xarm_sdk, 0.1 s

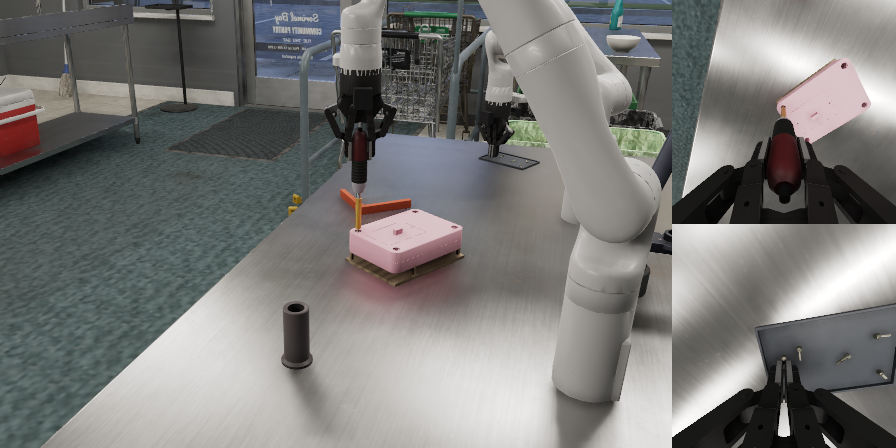R 309 -747 28, 0 0 -100, -80 59 0, 2. L 486 60 238, 0 -2 -100, -92 -39 1, 29. Camera 152 1186 579, 29 -87 -39, -95 -32 0
right.set_servo_cartesian([309.0, -747.1, 28.1, 180.0, -0.2, -126.5])
right.set_gripper_position(17)
left.set_servo_cartesian([486.5, 59.6, 238.1, 179.5, -0.8, -67.2])
left.set_gripper_position(291)

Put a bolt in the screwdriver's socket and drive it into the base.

right.set_servo_cartesian([308.8, -746.8, 27.2, 179.9, -0.2, -126.5])
right.set_gripper_position(0)
left.set_servo_cartesian([486.7, 59.5, 241.3, 179.5, -0.8, -67.2])
left.set_gripper_position(0)
